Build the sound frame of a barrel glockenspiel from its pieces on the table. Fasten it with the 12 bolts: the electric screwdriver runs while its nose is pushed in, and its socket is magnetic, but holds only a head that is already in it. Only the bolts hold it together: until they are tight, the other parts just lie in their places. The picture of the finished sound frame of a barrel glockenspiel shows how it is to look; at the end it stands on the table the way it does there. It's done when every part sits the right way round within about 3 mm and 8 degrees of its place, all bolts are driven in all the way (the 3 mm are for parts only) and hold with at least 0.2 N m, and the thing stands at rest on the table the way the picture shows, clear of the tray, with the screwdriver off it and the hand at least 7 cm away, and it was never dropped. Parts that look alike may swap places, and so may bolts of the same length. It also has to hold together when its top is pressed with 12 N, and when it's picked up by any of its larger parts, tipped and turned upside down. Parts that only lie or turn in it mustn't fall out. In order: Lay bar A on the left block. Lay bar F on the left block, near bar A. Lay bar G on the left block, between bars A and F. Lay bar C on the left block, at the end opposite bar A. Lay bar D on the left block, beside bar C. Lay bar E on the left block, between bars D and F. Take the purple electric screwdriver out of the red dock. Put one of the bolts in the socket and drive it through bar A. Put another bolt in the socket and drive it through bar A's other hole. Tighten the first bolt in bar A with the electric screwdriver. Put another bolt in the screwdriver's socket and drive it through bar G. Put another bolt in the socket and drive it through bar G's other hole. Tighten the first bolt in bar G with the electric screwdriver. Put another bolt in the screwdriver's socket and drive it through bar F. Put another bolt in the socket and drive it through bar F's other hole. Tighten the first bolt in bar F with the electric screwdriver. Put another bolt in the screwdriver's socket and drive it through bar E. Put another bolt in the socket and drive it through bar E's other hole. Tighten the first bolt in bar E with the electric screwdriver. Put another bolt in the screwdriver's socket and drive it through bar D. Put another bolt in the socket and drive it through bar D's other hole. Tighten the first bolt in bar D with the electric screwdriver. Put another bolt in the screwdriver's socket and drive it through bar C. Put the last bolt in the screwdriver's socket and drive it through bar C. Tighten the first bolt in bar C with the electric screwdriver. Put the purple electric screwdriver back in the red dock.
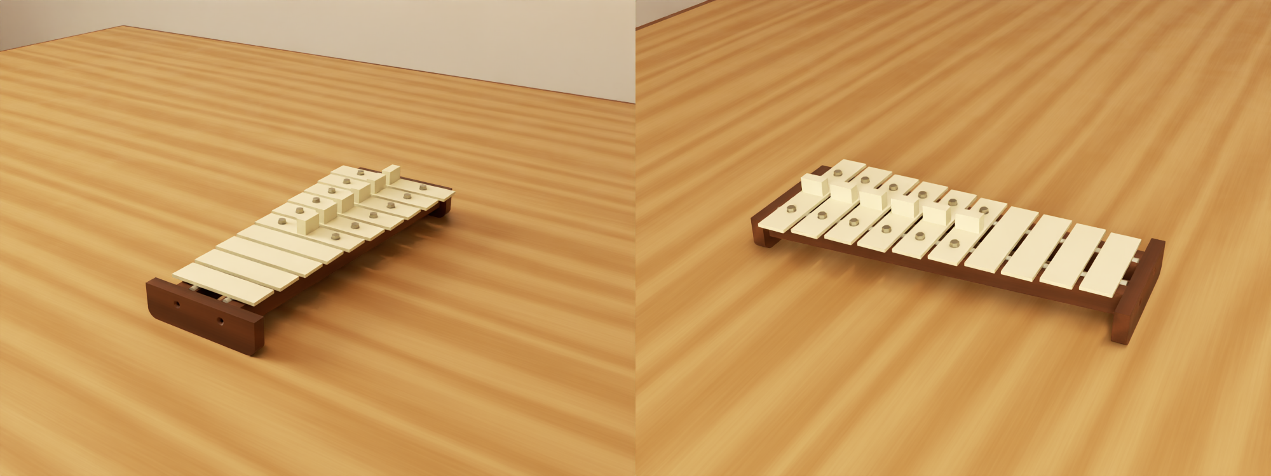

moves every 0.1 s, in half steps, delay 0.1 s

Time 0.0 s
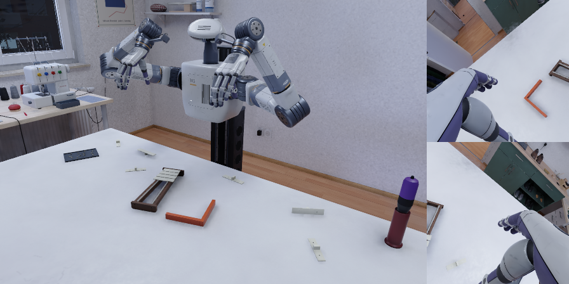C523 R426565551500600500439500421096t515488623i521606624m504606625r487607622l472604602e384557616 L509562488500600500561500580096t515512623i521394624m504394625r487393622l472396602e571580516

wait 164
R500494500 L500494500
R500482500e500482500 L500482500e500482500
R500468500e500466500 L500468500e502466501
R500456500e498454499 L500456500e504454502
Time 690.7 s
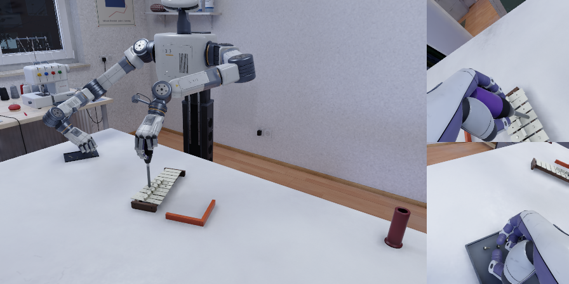C523 R354654593512595529593500463002t517535606i518559608m506544574r490540566l479539559e345596661 L442616500501600501537499593027t515477624i524435625m507435625r490456556l478458551e528549550

L497500503
hold
L498500504
hold
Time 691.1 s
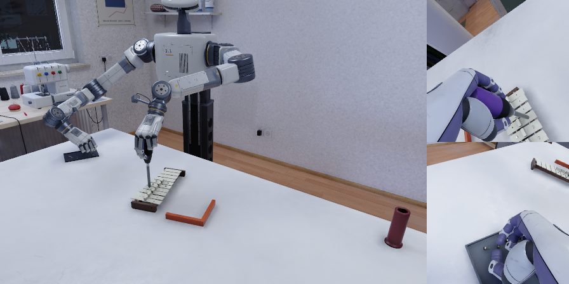C523 R354654593512595529593500463002t517535606i518559608m506544574r490540566l479539559e345596661 L442616501501600501537499593027t515477624i524435625m507435625r490456556l478458551e528549550

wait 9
L500502500
L500504500
L500506500
L501508498
L501510498t504465487
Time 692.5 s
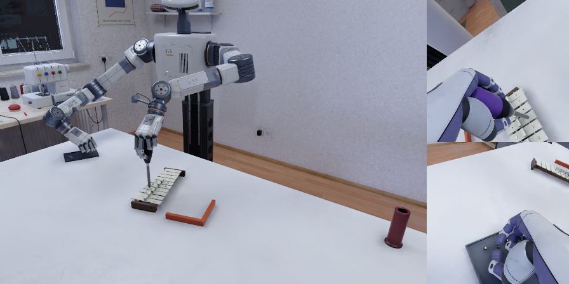C523 R354654593512595529593500463002t517535606i518559608m506544574r490540566l479539559e345596661 L442616501501600500537499593027t515477624i524435625m506435625r490456556l478458551e528549550

hold
L500508500
hold
hold
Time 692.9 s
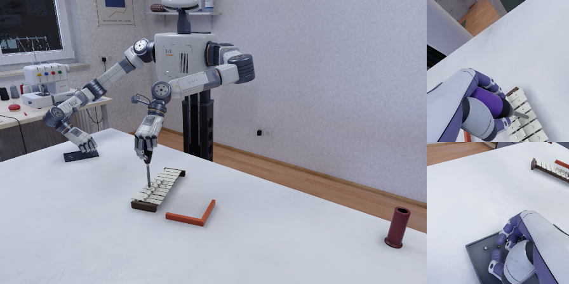C523 R354654593512595529593500463002t517535606i518559608m506544574r490540566l479539559e345596661 L442616501501600500537499593027t515477624i524435625m506435625r490456556l478458551e528549550

hold
hold
hold
L500508500
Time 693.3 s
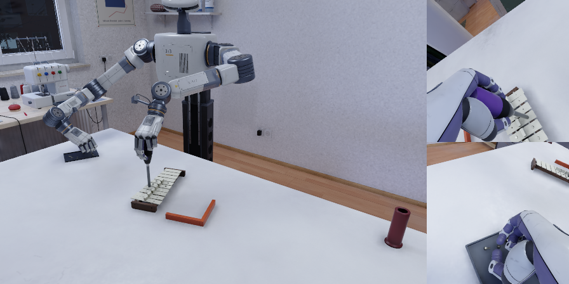C523 R354654593512595529593500463002t517535606i518559608m506544574r490540566l479539559e345596661 L442616501501600500537499593027t515477624i524435625m506435625r490456556l478458551e528549550

hold
L501508498
hold
L500508500
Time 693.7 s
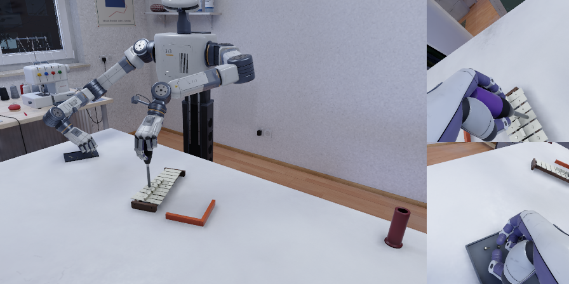C523 R354654593512595529593500463002t517535606i518559608m506544574r490540566l479539559e345596661 L442617501501600501537499593027t515477624i524435625m506435625r490456556l478458551e528549550

Lt503465486
hold
hold
L500508500
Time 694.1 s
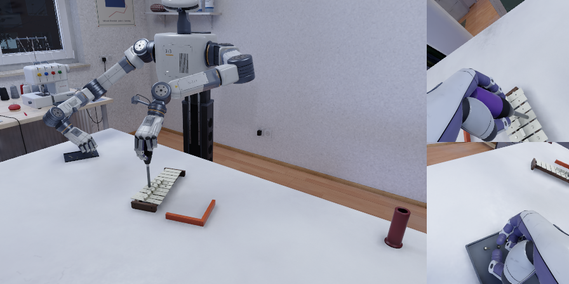C523 R354654593512595529593500463002t517535606i518559608m506544574r490540566l479539559e345596661 L442617501501600501537499593027t515477624i524435625m506435625r490456556l478458551e528550550

hold
hold
hold
L500504500
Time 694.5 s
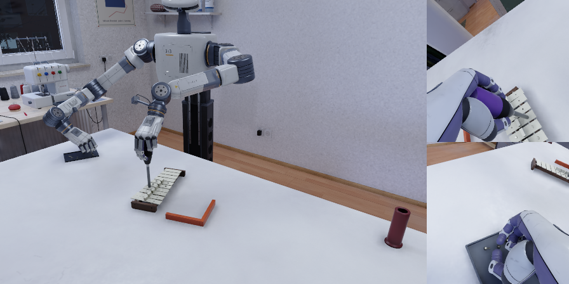C523 R354654593512595529593500463002t517535606i518559608m506544574r490540566l479539559e345596661 L442617501501600501537499593027t515477624i524435625m506435625r490456556l478458551e527550550

L500502500
L500500500
hold
hold
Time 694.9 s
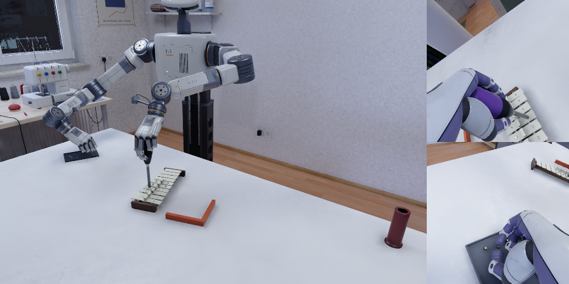C523 R354654593512595529593500463002t517535606i518559608m506544574r490540566l479539559e345596661 L442616501501600501537499593027t515477624i524435625m506435625r490456556l478458551e528549550

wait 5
L501502498
L501500498500496500500
L500498500500492500500
L498498499500490500500
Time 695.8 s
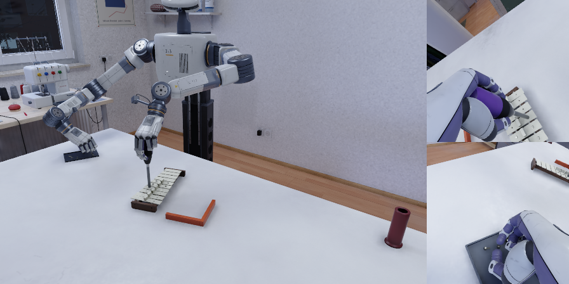C523 R354654593512595529593500463002t517535606i518559608m506544574r490540566l479539559e345596661 L442616501501600501536499593027t515477624i524435625m506435625r490456556l478458551e527549550

L498496499
L500494500500506500500e502492501
Re496494498 L500494500500514500500
L500494500499502502500e500494500
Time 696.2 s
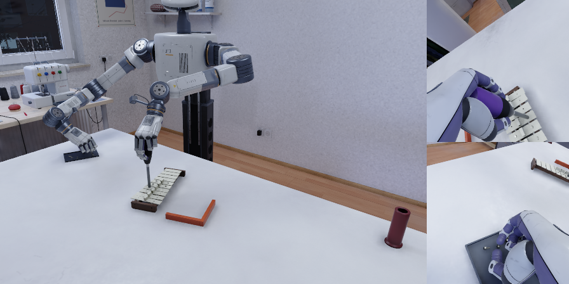C523 R354654593512595529593500463002t517535606i518559608m506544574r490540566l479539559e345594661 L442616501502600501536499593027t515477624i524435625m506435625r490456556l478458551e527549550

Re497508501 L500496500500490500500
L498492499500500500500e498492499
L501498503500512500500
L502496501500502500500
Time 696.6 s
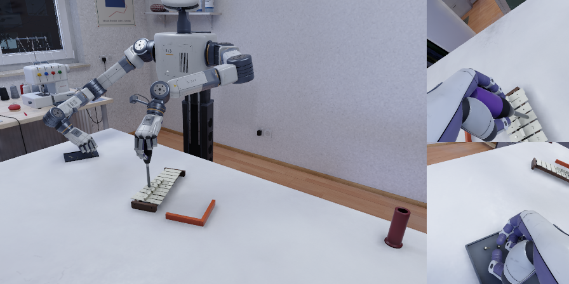C523 R354654593512595529593500463002t517535606i518559608m506544574r490540566l479539559e345595661 L442615501501600501536499593027t515477624i524435625m506435625r490456556l478458551e528548550

L502500501500488500500
L498496499500498500500
L497494501500514500500
L500494500500504500500
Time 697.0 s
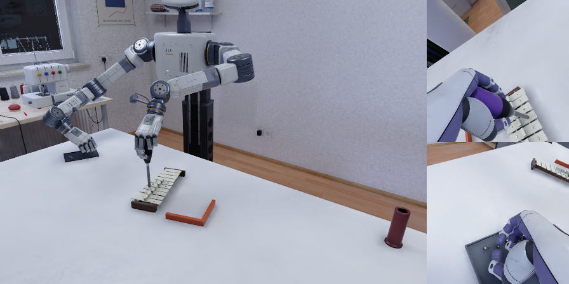C523 R354654593512595529593500463002t517535606i518559608m506544574r490540566l479539559e345595661 L442615501501600501536499593027t515477624i524435625m506435625r490456556l478458551e528549550

R502500501 L502494501500490500500t502465487
L500494500500494500500
L499496502500506500500
hold
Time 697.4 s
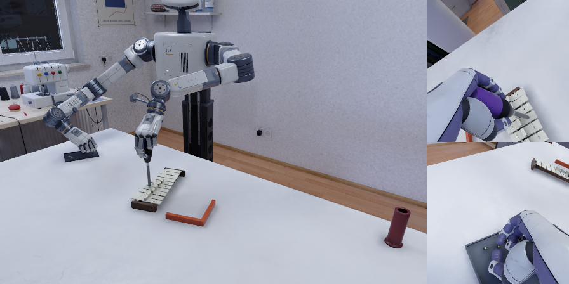C523 R354655593512595529593500463002t517535606i518559608m506544574r490540566l479539559e345595661 L442615501501600501536499593027t515477624i524435625m506435625r490456556l478458551e528548550

hold
L500496500
hold
hold
hold
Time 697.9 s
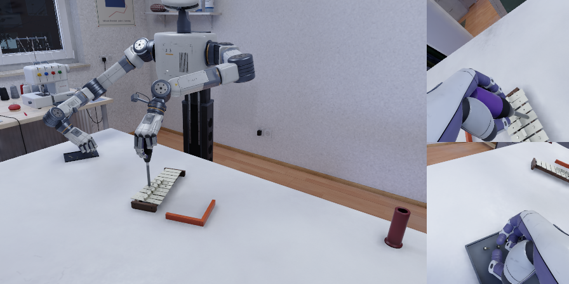C523 R354655593512595529593500463002t517535606i518559608m506544574r490540566l479539559e345595661 L442615501501600501537499593027t515477624i524435625m506435625r490456556l478458551e528548550

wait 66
Lt503465487
hold
hold
hold
hold
hold
hold
hold
hold
hold
hold
hold
hold
R501500503
R503500508t501499500i500501500
R503504512
R504508515t500498500
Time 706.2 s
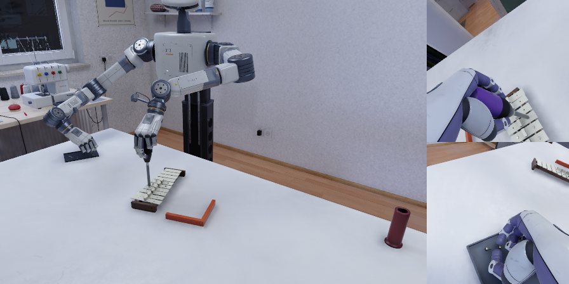C523 R355655594512595529593500463003t518535606i518560608m506544574r490540566l479539559e344595662 L442615501501600501537499593027t515477624i524435625m506435625r490456556l478458551e528548550

R504510511500498500500
R504512506
R503512503
R501510503
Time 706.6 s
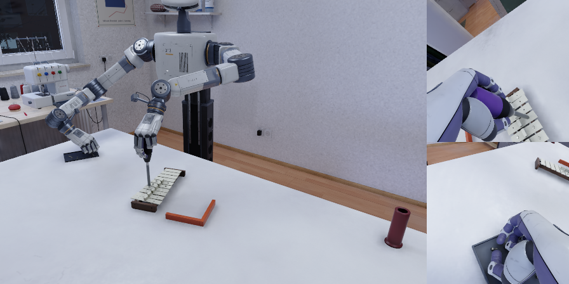C523 R355657596511595529593500464004t517533606i518560608m506544574r490540566l479539559e345596663 L442615501501600501537499593027t515477624i524435625m506435625r490456556l478458551e528548550

R499508502
hold
R500502500
hold
hold
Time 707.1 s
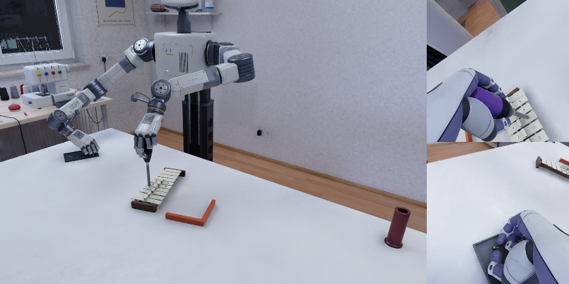C523 R355658596512595529593500464004t517533606i518560608m506544574r490540566l479539559e345596663 L442615501501600501537499593027t515477624i524435625m506435625r490456556l478458551e528548550

Ri499501501
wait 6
R502502501
hold
hold
hold
Rt500505500i500496500
Ri500495500
hold
Ri501495500
Ri501495500
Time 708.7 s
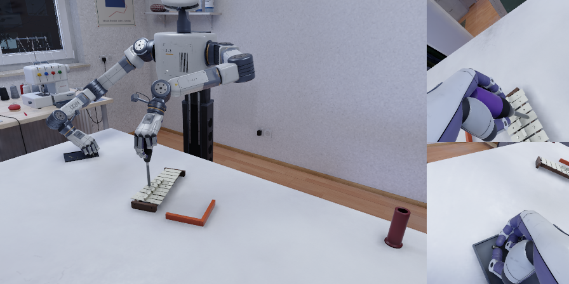C523 R356659596512595529593500464000t517538606i519556608m506544574r490540566l479539559e345596663 L442615501501600501537499593027t515477624i524435625m506435625r490456556l478458551e528548550

Rt500501500
Rt500503501
R500502500
Rt500500499i500498499
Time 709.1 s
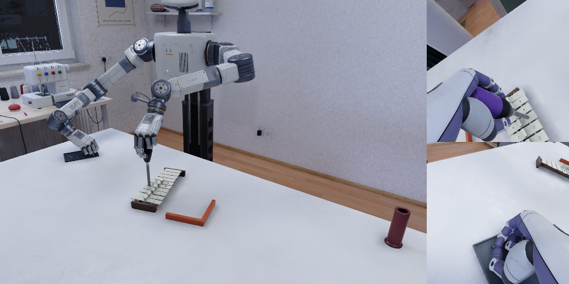C523 R356658596511595530593500464000t517539607i519552608m506544574r490540566l479539559e345596663 L442615501501600501537499593027t515477624i524435625m506435625r490456556l478458551e528548550

Rt500500499i500497498m500500498r500501498l500500498 Li497516495
Rt500501499i500496498m500500497r500500497
Rt500502499m500500497l501500497
Rm500500497r500500497
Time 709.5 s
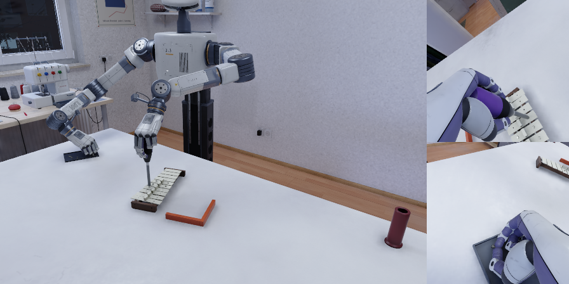C523 R356659596511595529593500464000t518538606i519552608m506544572r490540564l478539558e345596663 L442615501501600501537499593027t515477624i523435625m506435625r490456556l478458551e528548550

Rm500500497l500501498
Rr500501498
Re517530501
Le500494500
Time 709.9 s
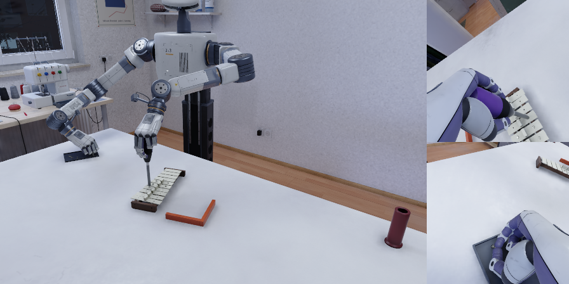C523 R356659596511595529593500464000t518538606i519551608m506544569r490541561l479540555e346598663 L442615501501600501537499593027t515477624i523435625m506435625r490456556l478458551e528549550

hold
Rr500500499
R499500502
R499498502
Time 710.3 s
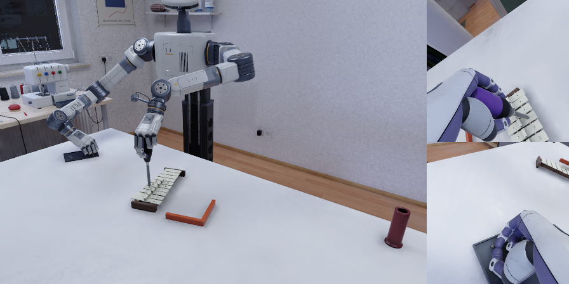C523 R356659596511595529593500464000t517538606i519551608m506544568r490541561l478540555e348599663 L442615501501600501537499593027t515477624i523435625m506435625r490456556l478458551e528548550

R500496500
R500494500
R500492500
R500494500
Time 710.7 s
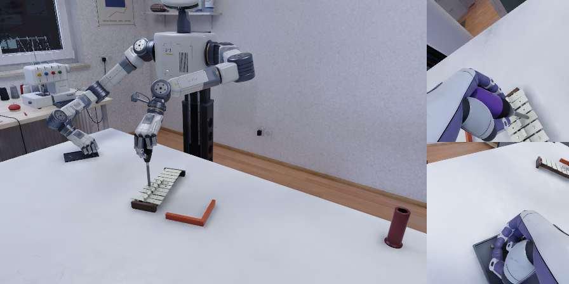C523 R355658596511595530593500464000t517538606i519551608m506544568r490541561l478540555e347599663 L442615501501600501537499593027t515477624i523435625m506435625r490456556l478458551e528548550

hold
hold
Rt500503499
hold
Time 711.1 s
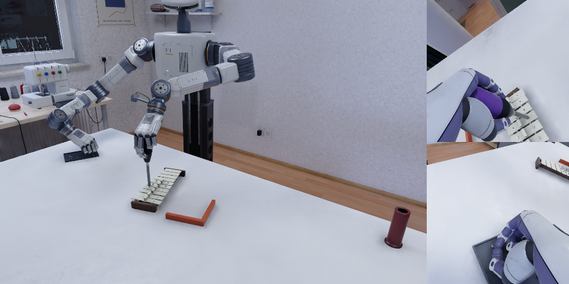C523 R356657596511595530593500464000t517538606i519551608m506544568r490541561l478540555e347599663 L442615501501600501537499593027t515477624i523435625m506435625r490456556l478458551e528548550

hold
Rt501504498i501497498
Rt501506497i501495497m500500498r500501499l500500498
Rm500500497r500501498l500501498 Lm500513495
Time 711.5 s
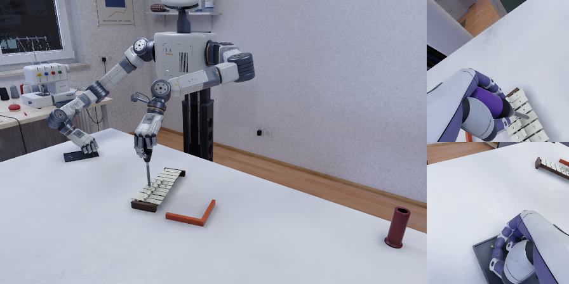C523 R355657596511595530593500464000t517538606i519551608m506544568r490541560l478540555e347599663 L442615501501600501537499593027t515477624i523435625m506435625r490456556l478458551e528548550

Ri501494496r500501497
Rm500500497l500501498
Rr500501498l500501498
Rm500501498r499501498
hold
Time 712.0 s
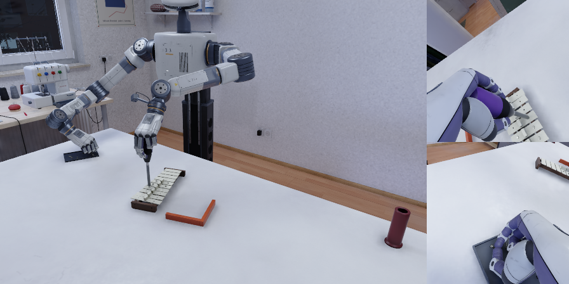C523 R356657596511595530593500464000t517538606i519551608m506545563r490543556l478542551e347599663 L442615501501600501537499593027t515477624i523435625m507435625r490456556l478458551e528548550

Rm500501499
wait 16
Lm499514494
hold
R500504500 Li498515495
hold
R500504500
R499504502
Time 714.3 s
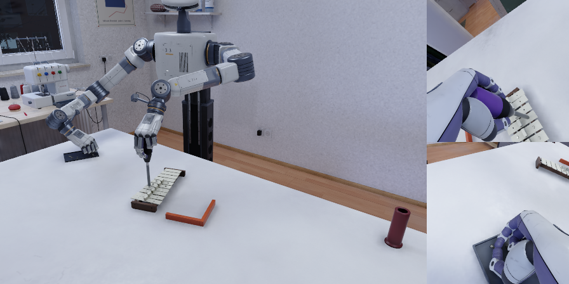C523 R355658596511595530593500464000t517538606i519551608m507545563r489543556l478542551e347599663 L442615501501600501537499593027t515477624i524435625m507435625r490456556l478458551e528548550

hold
hold
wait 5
Rt500505497i501495497
Rt500502499i500498499
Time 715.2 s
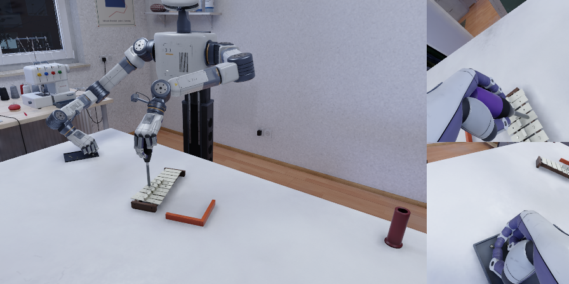C523 R355658596511595530593500464000t517538606i519551608m507545563r489543556l478542551e348599663 L442615501501600501537499593027t515477624i524435625m507435625r490456556l478458551e528548550

Rt500499500i500501500
Rt500497500i499503500
R500500500t500494501i499508500m500500501r500500501l500500501
Rt500497500m500498504r500499502l501498503
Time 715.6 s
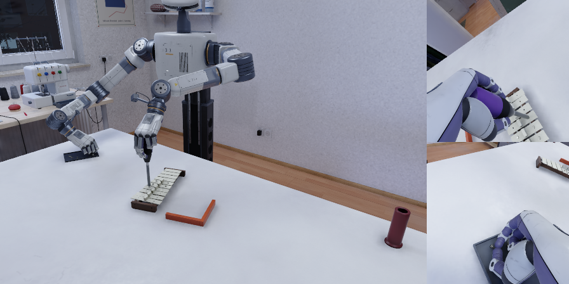C523 R355658596511595530593500464000t517536606i519554608m507545563r489543556l478542551e348599663 L442615501501600501537499593027t515477624i524435625m507435625r490456556l478458551e528548550

Rm500497505r500498506l501497505
Rm500498508r500499504l500499504
Rm500500506l500500502
Ri500502500r500500502l500500502
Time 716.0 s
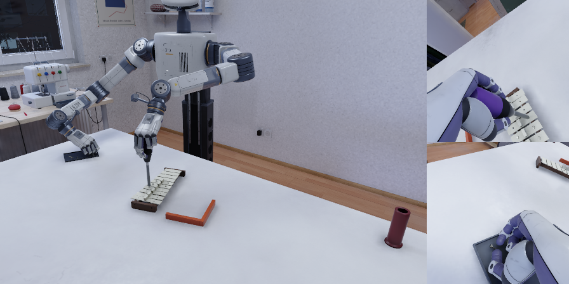C523 R355658596511595529593500464001t517535606i518558608m507542571r490541561l478540556e348599663 L442615501501600501537499593027t515477624i524435625m507435625r490456556l478458551e528548550

Rm500501503
hold
Rr500500502l501500502
hold
Rr500500502
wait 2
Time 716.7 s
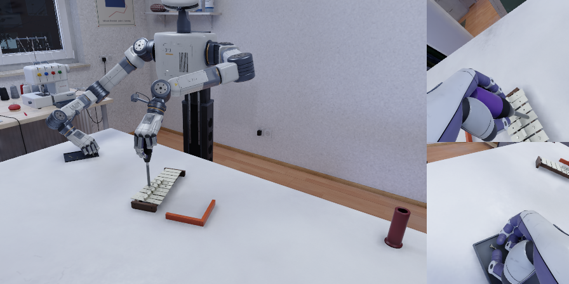C523 R355658596512595529593500464002t517534606i518559608m507543574r490540566l479540559e348599663 L442615501501600501537499593027t515477624i524435625m507435625r490456556l478458551e528548550

Rr500499501
hold
hold
Ri499500501
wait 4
R498496499500504500500t500501500
R495484496500508500500
R490476493500514500500i500499499
R489476491500518500500
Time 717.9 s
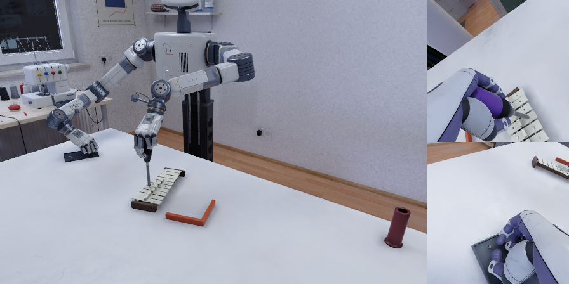C523 R354656595513595529591500458001t517535606i518559608m507543574r490540566l479540559e347598664 L442615501501600501537499593027t515477624i524435625m507435625r490456556l478458551e528548550

R489484491500518500500
R492494492500514500500
R495500496500510500500
R498504499
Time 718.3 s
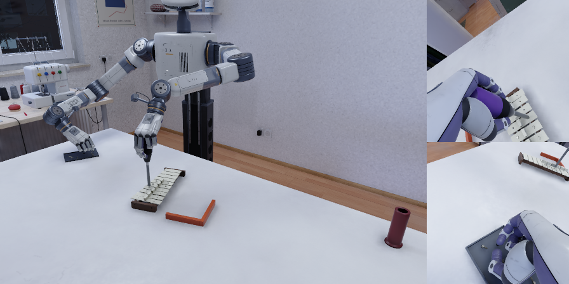C523 R353654593516595527586500449001t517535606i518559608m507543574r490540566l479540559e346598665 L442615501501600501537499593027t515477624i524435625m507435625r490456556l478458551e528548550

R500504500500502500500
hold
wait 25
Lt504465486
hold
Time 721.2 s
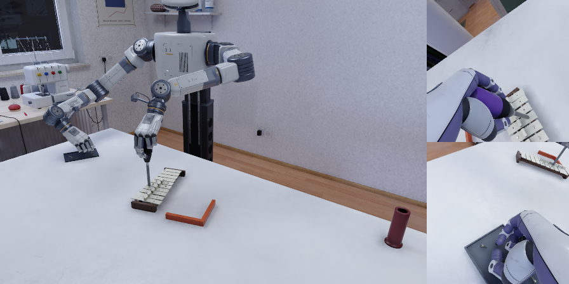C523 R353654593517595527585500448001t517535606i518559608m507543574r490540566l479540559e346598665 L442615501501600501537499593027t515477624i524435625m507435625r490456556l478458551e528548550

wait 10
Lt503465487
hold
hold
hold
hold
hold
R502500505
R505502509
R507504514500498500500
